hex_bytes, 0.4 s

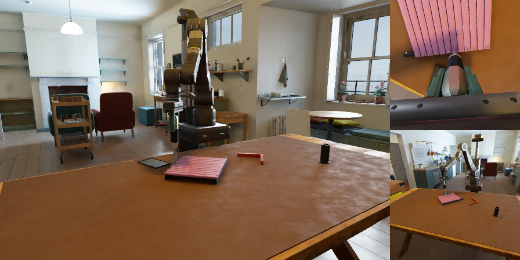R -96 214 1183, 0 100 -1, -29 -1 -96, 33. Base. Camera 415, 0 19 98, 100 1 0

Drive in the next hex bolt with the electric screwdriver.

8037F57FC800800800FF5800800800
